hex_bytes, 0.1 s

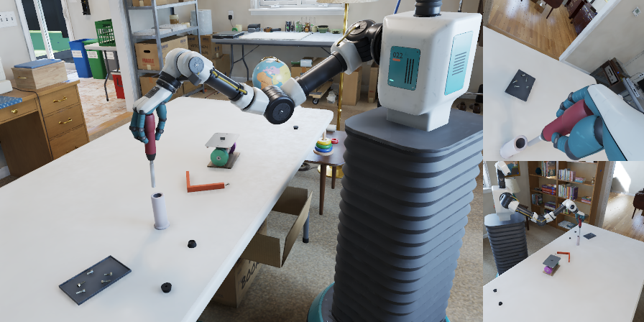R -266 394 1010, -10 99 -5, -77 -11 -63, 23, tips 15 31 124, 24 68 125, 7 70 125, -10 43 56, -22 42 51. Base. Camera 682, -2 43 90, 100 4 0

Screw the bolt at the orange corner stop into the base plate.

7CB7A685E7B874F74BEA3800800800800800800800800800800800800800800800800800800
